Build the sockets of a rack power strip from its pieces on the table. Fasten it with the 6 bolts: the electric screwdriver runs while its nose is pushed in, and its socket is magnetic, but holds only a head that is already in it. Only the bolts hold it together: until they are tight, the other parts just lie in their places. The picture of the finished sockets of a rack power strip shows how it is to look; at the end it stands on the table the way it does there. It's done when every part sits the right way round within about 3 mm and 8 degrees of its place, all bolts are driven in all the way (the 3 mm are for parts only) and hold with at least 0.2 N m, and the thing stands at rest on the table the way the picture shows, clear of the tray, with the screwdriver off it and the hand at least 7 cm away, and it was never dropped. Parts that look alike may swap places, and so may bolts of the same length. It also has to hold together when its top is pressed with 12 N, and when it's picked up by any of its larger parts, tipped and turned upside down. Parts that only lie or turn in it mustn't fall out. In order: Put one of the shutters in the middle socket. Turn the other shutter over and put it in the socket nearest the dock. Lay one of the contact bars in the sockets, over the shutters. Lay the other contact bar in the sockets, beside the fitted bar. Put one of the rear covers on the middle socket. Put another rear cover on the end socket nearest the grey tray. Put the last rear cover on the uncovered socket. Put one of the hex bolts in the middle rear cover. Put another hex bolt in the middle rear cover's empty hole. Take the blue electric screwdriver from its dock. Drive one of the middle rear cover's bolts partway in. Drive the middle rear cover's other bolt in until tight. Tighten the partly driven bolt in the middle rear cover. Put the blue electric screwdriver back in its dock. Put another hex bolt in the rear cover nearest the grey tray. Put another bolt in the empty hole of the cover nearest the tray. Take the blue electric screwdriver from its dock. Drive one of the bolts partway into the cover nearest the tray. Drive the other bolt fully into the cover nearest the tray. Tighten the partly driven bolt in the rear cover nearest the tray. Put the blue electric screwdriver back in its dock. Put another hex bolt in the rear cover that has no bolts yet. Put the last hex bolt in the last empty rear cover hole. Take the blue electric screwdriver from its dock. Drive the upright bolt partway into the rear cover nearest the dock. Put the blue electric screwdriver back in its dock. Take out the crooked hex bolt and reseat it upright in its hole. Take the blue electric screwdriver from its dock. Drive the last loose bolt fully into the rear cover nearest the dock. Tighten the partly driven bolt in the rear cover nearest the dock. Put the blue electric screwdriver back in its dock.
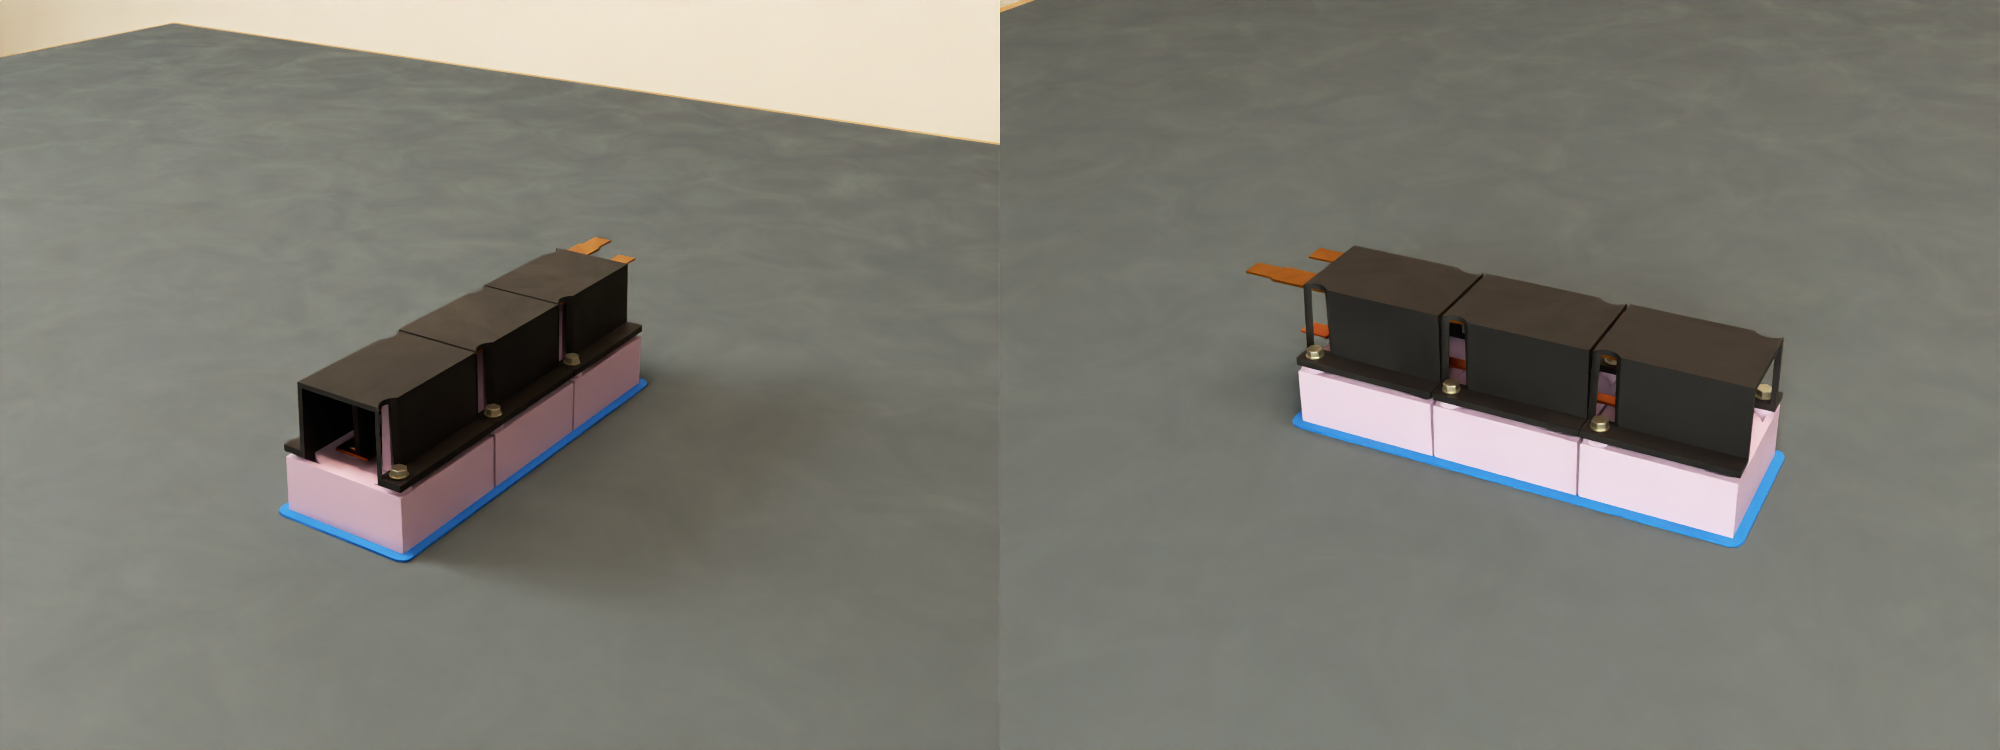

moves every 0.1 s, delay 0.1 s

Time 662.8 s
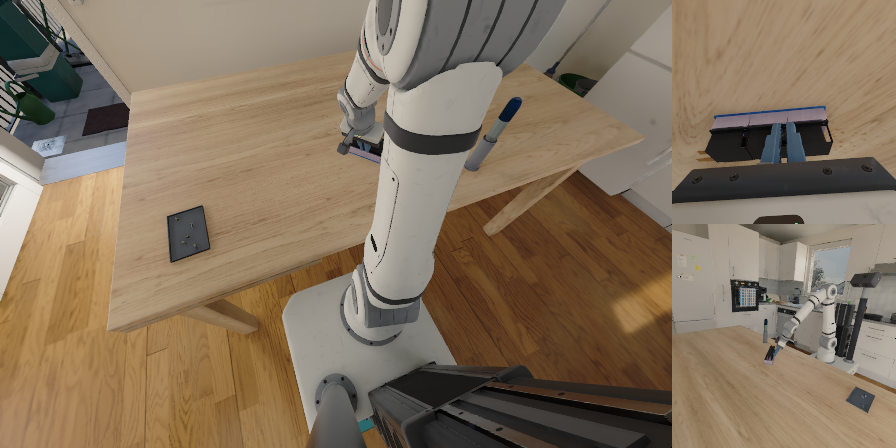C560 R522628394521589539414498550006e520515302

hold
hold
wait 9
R500500500500499501500
R500500500500499502500
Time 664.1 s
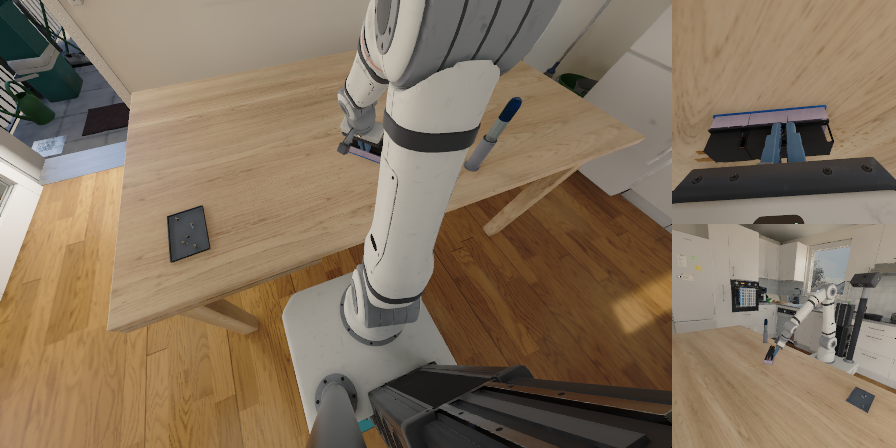C560 R523628394521589540413498550006e520516303

hold
hold
hold
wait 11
R500499499499500500500
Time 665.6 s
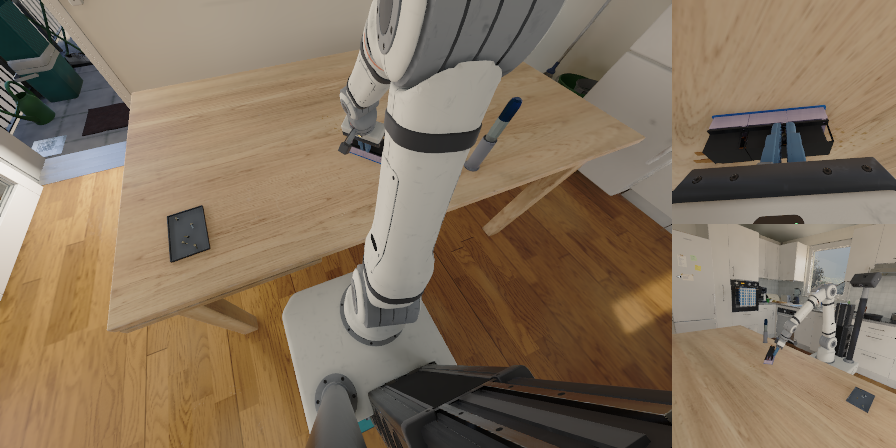C560 R523628394519590540413497550006e520516303

hold
R500500500
hold
hold
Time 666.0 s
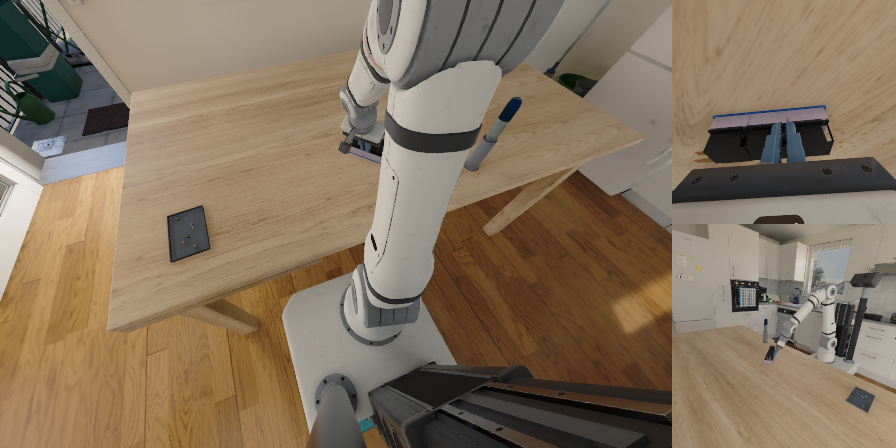C560 R523628394519590539413497550006e520516303

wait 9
R500501500e500503498
R500503500
R500504500e500506498
hold
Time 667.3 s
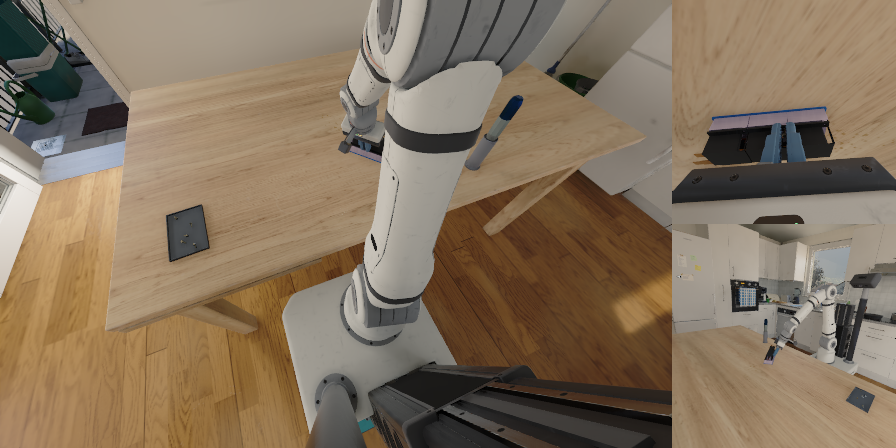C560 R523628394519590539413497550006e520516303

hold
hold
hold
hold
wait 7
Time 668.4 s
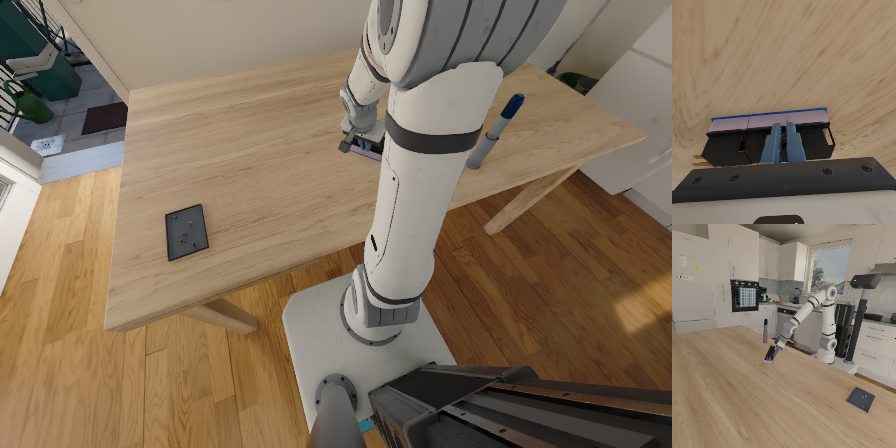C560 R523627394519590539413497550006e520516302

hold
R500501500
R500503500
R500504500e500504499
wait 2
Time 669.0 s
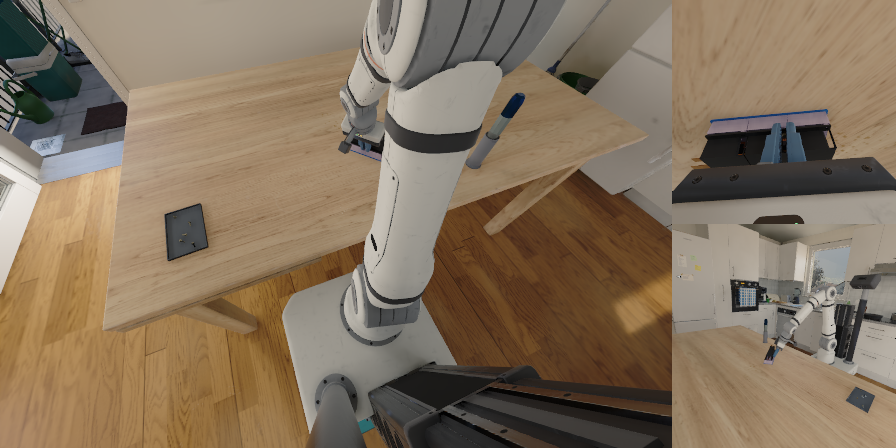C560 R523627394519590539413497550006e520515303

hold
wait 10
R501501500502500499500
R501501500504500498500
R501501500505500497500
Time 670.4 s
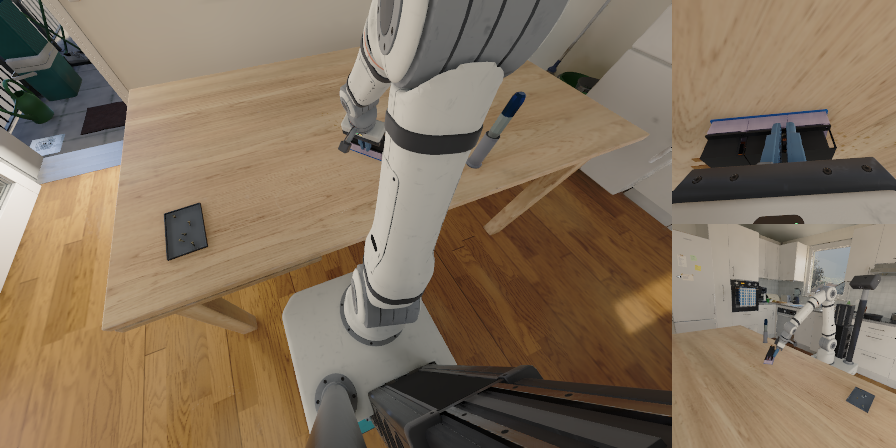C560 R523627394520589540413497549006e520515302

R500501500504500498500
R500501501502500499500
hold
hold
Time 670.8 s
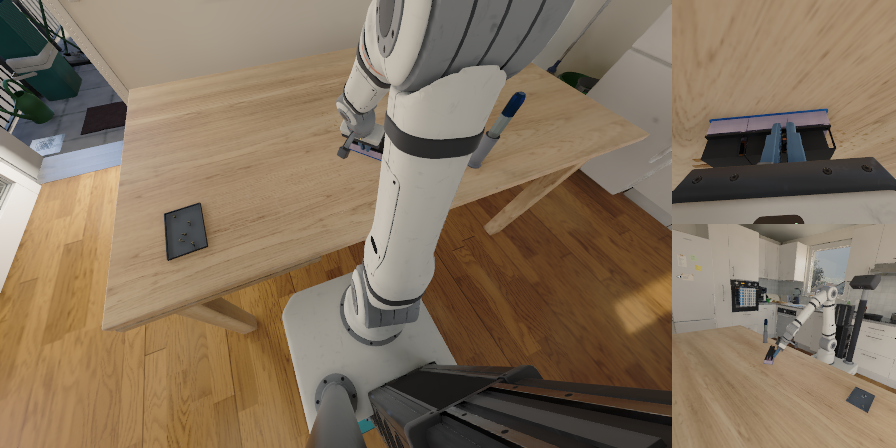C560 R523627394522586545413497549006e519515301

hold
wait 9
R501501500499500500500
R501501500497500501500
R500501500496500502500
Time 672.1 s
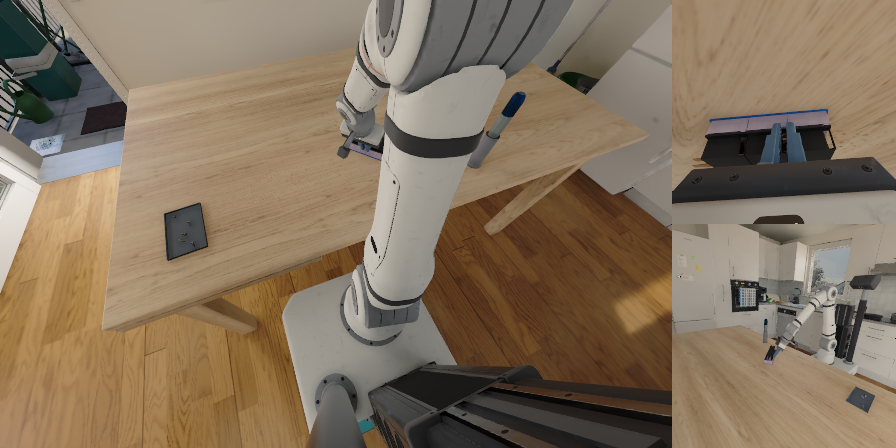C560 R523627394522587544413497549006e520515301

R500501500497500501500
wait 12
R500500500
R500500500500500500500
hold
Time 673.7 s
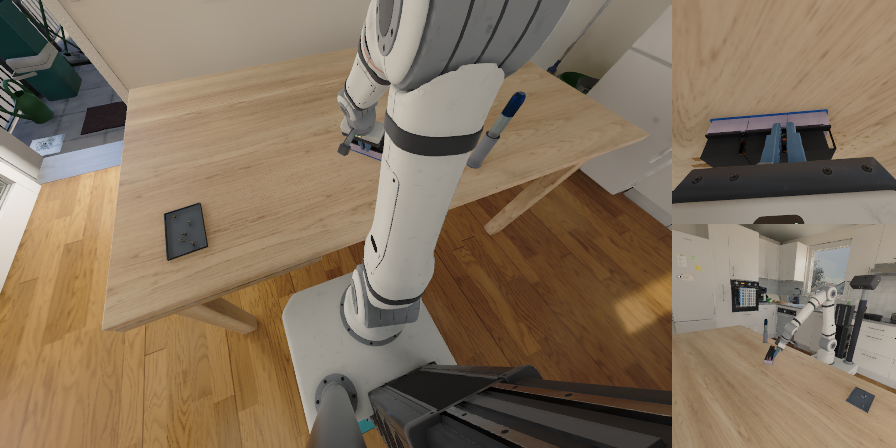C560 R523627394521588542413498549006e520515302

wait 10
R500500500500500500509
hold
R500500500500500500509
R500500500500500500509
R500500500500500500509
R500500500500500500509
R500500500500500500509
hold
R500500500500500500509
hold
hold
hold
hold
hold
R500500500500500500514
R500500500500500500507
hold
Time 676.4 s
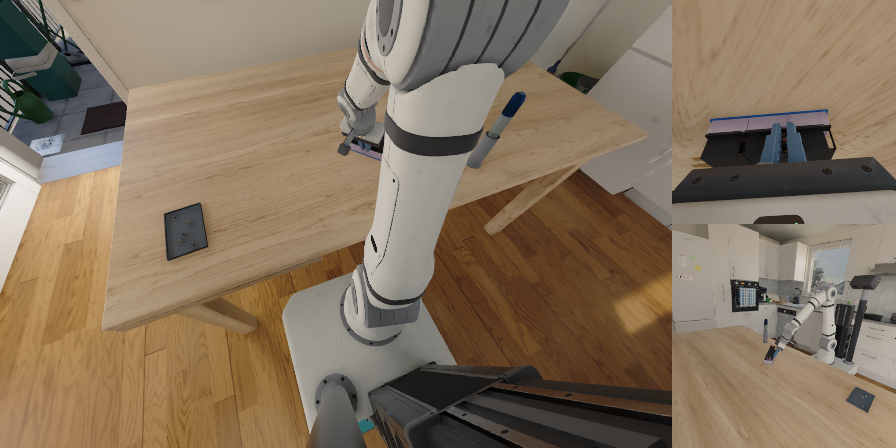C560 R523627394521588542413498549007e520515302

hold
hold
hold
hold
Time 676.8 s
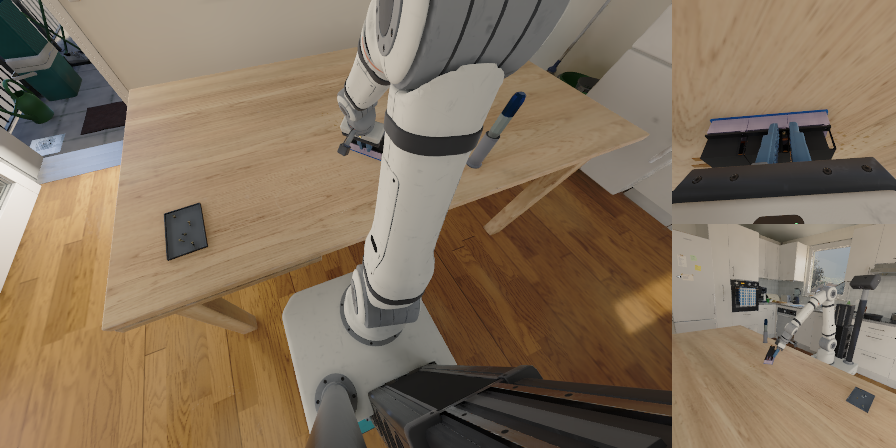C560 R523627394521588542413498549014e520515302

hold
hold
hold
hold
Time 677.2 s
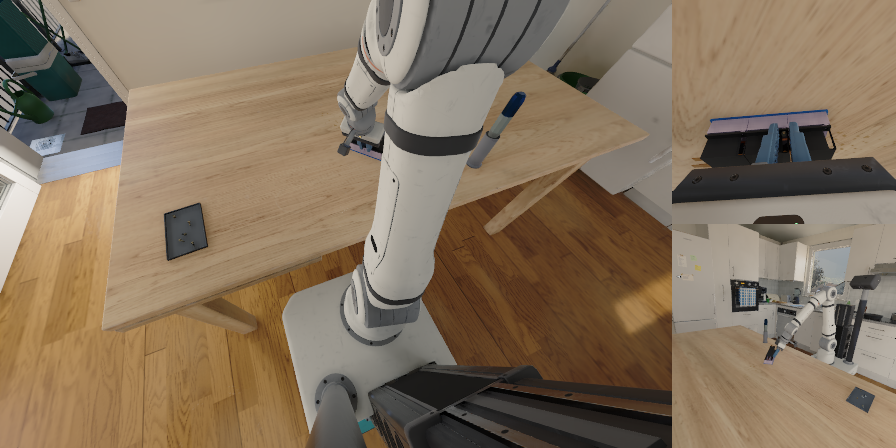C560 R523627394521588542413498549014e520515302

hold
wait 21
R500500500500500500503
R500499500499500501500
R500499500497500501500
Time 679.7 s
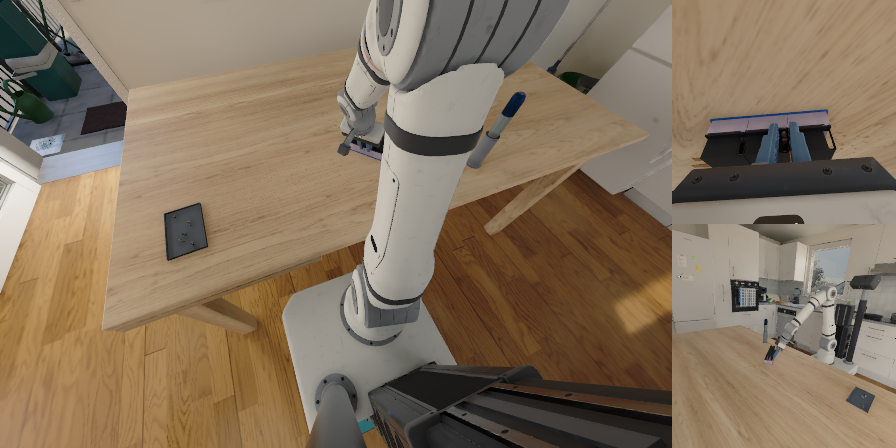C560 R523627394521588542413498549016e520515302

R500499500495500502500
R500499500494500504500
R500498500492500505500
R500498499491500505500
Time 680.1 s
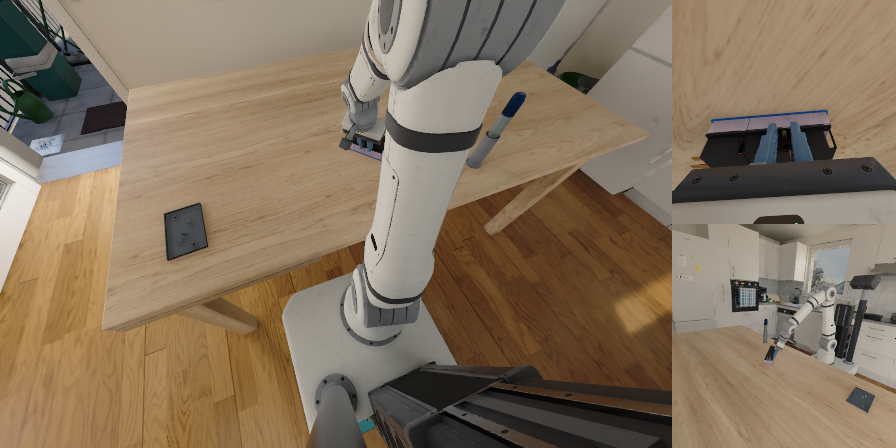C560 R523627394517592535413498549017e520516303

R500499499491500504500
R499499499493500504500
R499499500495500503500
R500499500496500502500
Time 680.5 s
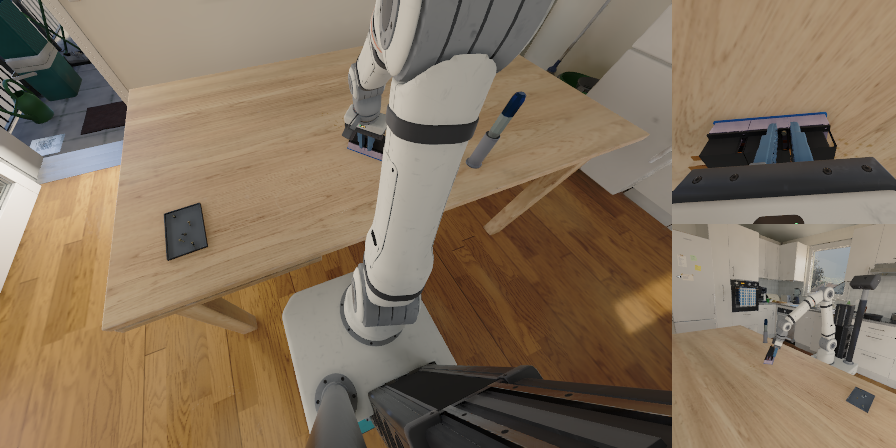C560 R523626393512596524413498549017e521517306

hold
hold
hold
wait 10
R501501501500499500500
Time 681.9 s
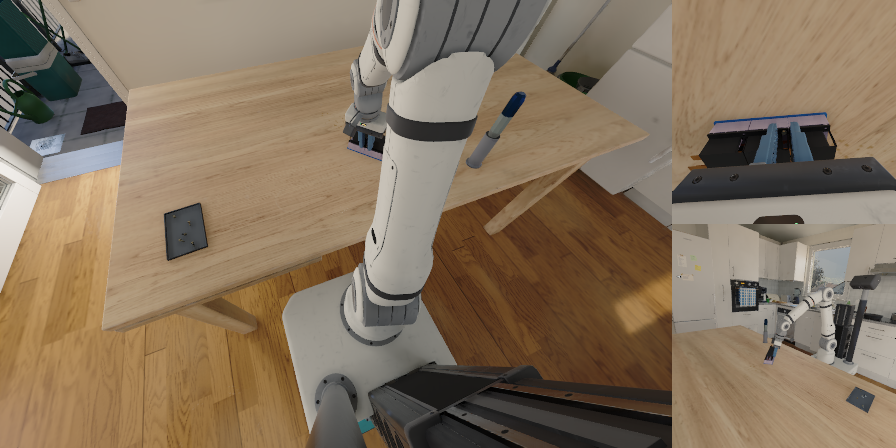C560 R523626393511597521413499549017e521517308

hold
R501501501
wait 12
R500501500
R500502500
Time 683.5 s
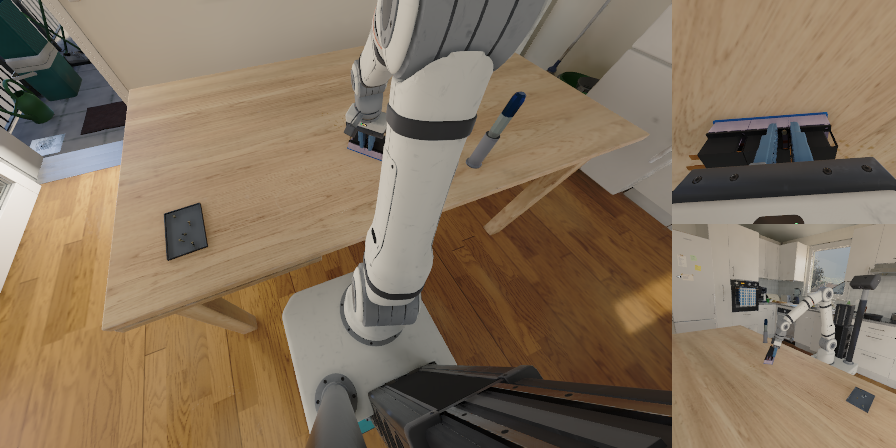C560 R523626394510597521413499549017e521517308

hold
hold
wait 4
R500499500500500500497
R500499500500500500496
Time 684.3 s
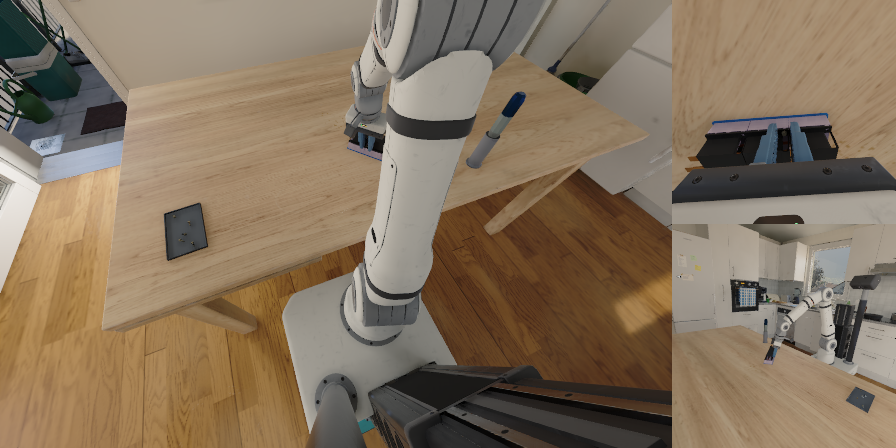C560 R523627394510597521413499549017e521517308

hold
R500500500500500500497
hold
R500500500500500500497
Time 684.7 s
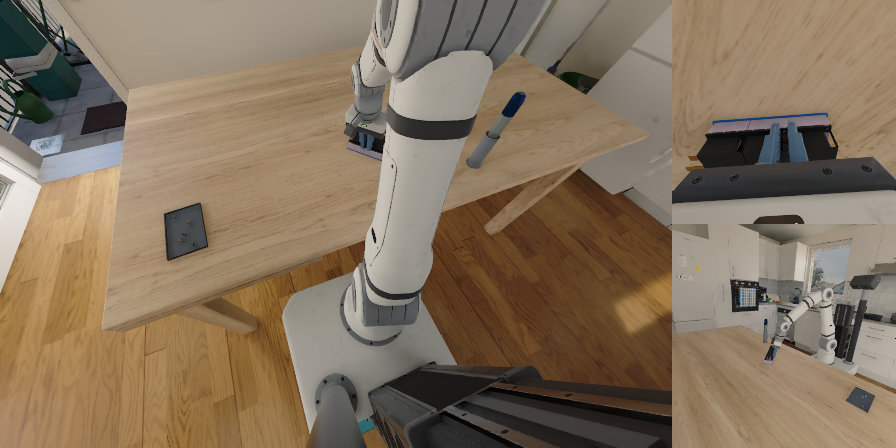C560 R523627394510597521413499549009e521517308

hold
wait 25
R500499500
R500496499
R500494499
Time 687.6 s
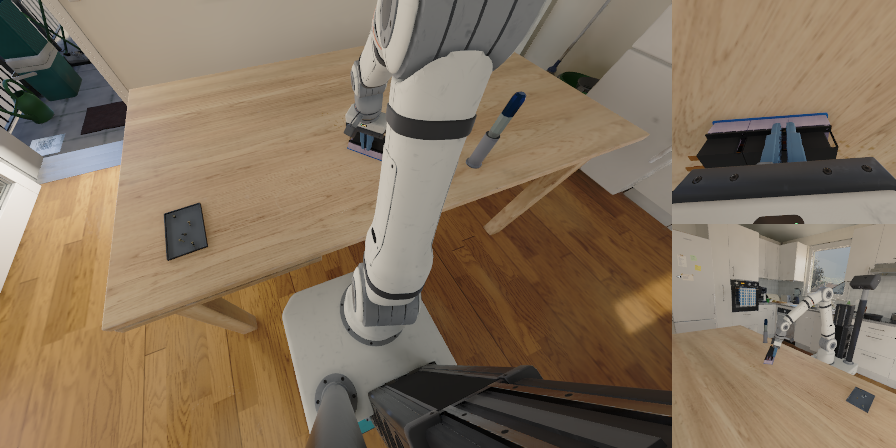C560 R523627394510597521413499549006e521517308

hold
R500499500
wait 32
R499499500
R499497499
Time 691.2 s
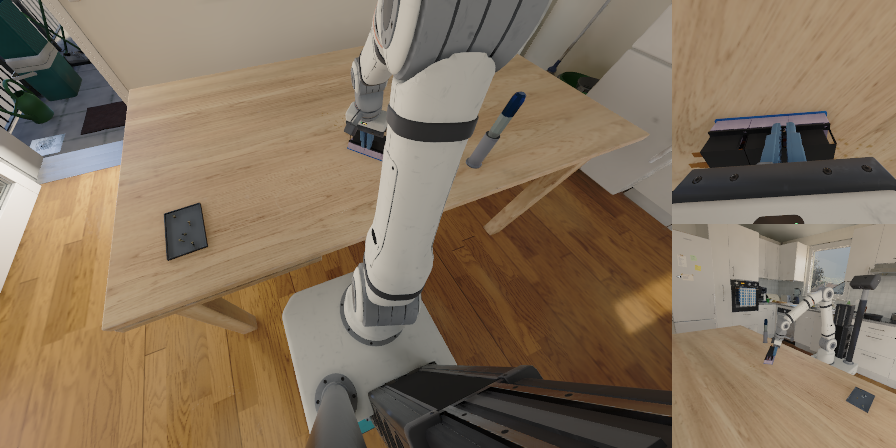C560 R523625394510597521413499549006e521517307

R499494498
R499490497
R497487496
R495485494499500500500
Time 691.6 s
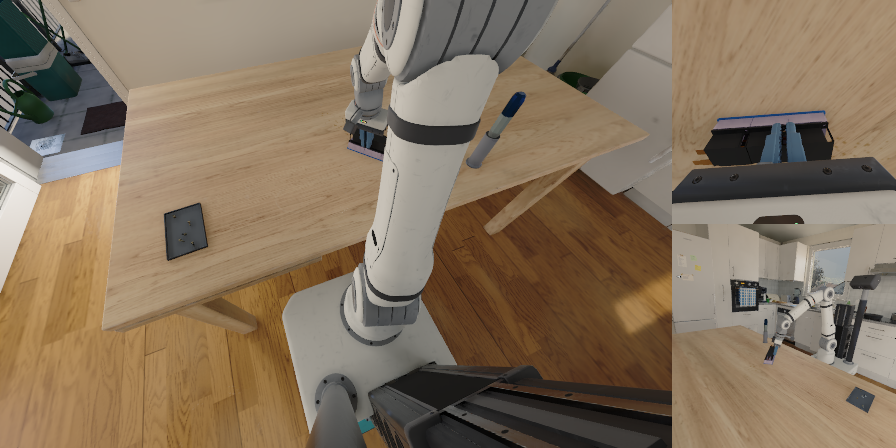C560 R523623393510597521413499549006e521516305

R489487492498500501500
R480491488496501503500
R470496484494501504500
R462500479492502505500
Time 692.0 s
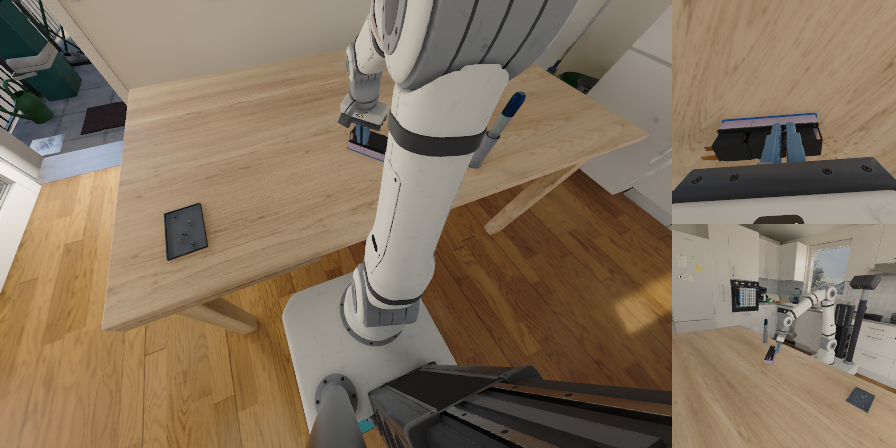C560 R518618389509598519413498549006e520515301

R457502476491502506500
R455503475490502507500
R453504475489501507500
R453503474489501507500
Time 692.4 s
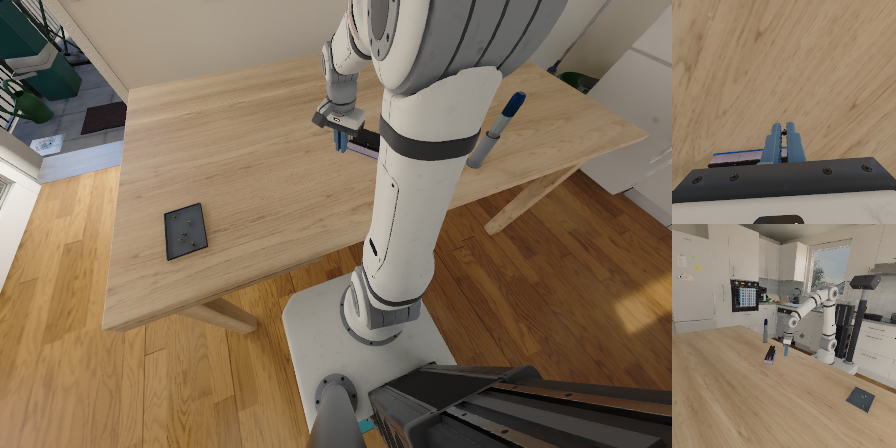C560 R500618380501600507415498552006e518515300

R453502474490502507500
R453502475490502508500
R453503476489502508500
R452504476489502507500
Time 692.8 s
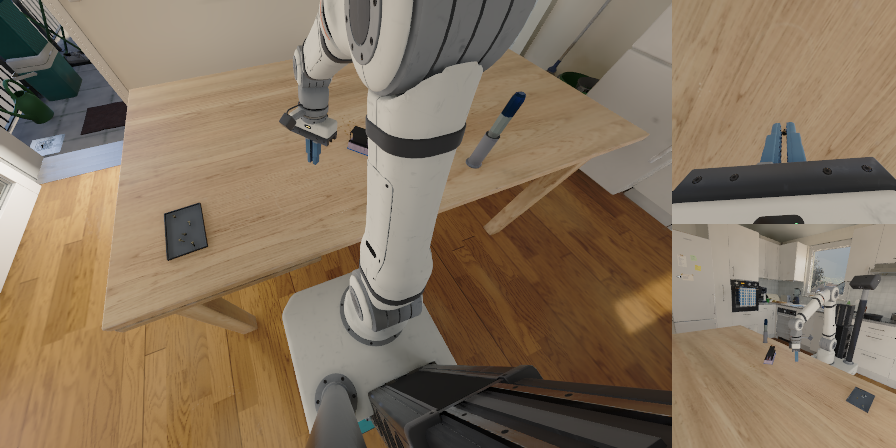C560 R480619370492599492416497554006e514516302

R451504477490502507500
R451505477490502507500
R452505477489502507500
R453504477489502507500
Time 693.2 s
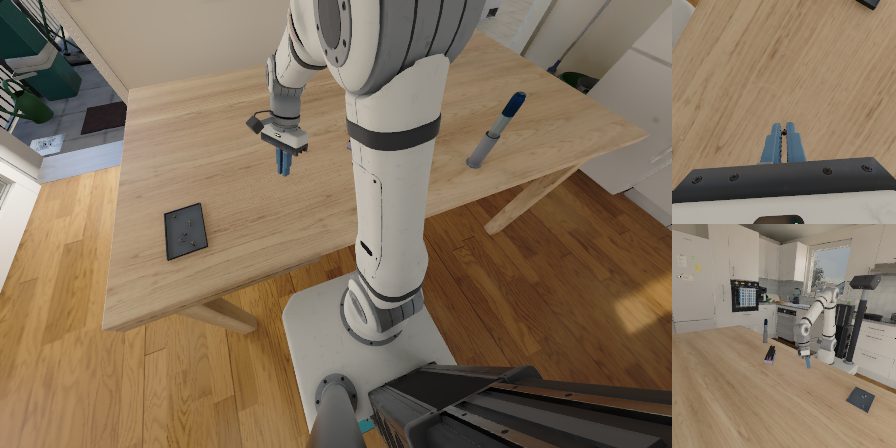C560 R460620360482596478418498557006e508517306

R453503478490502508500
R453503478490502508500
R452503478490502507500
R451502478490502507500
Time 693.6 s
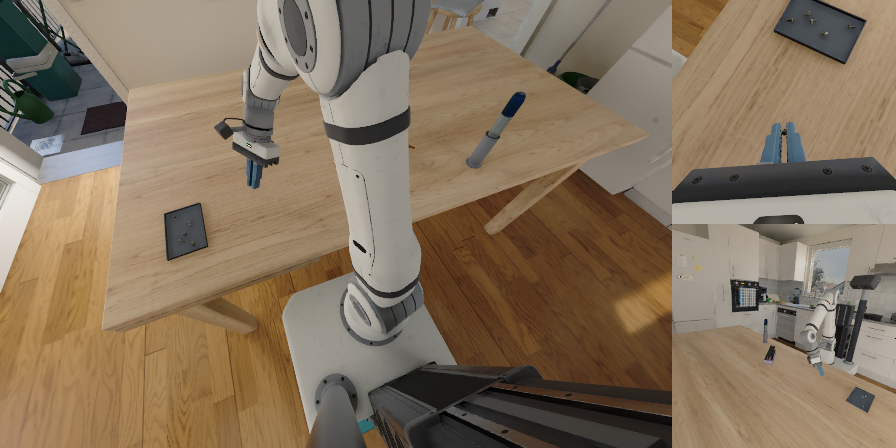C560 R440622350472589465419498559006e501520310

R451501477490502508500
R452502477489502508500
R452502477489502507500
R453501477490503507500
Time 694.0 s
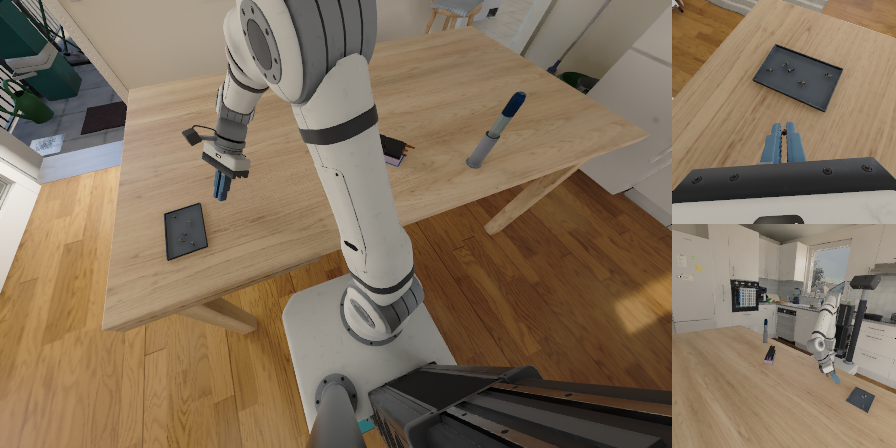C560 R420622341463580453421499561006e492524314

R455501477491503507500
R459503480491502506500
R466506485493501505500
R478509491495501504500
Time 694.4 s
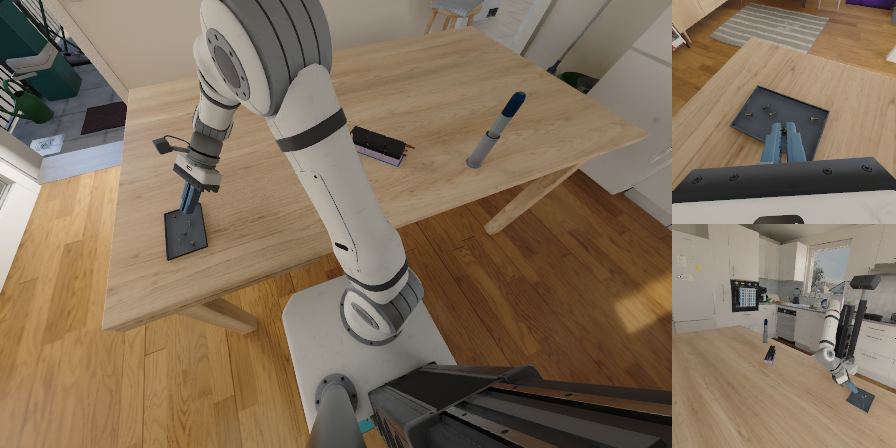C560 R401623332455569444423501563006e482529316

R488512496
R495513499499501501500
R498510500
R500507500
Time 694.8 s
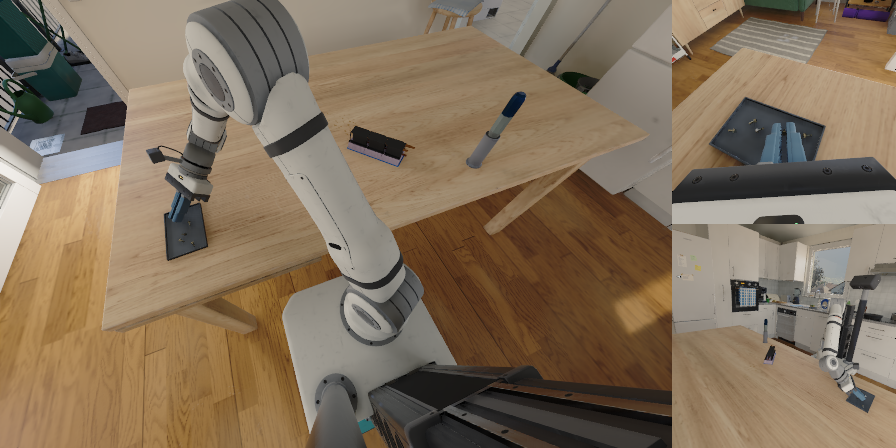C560 R395628329452565441423502564006e477533318

R500505500
R500503499
R500502499
hold
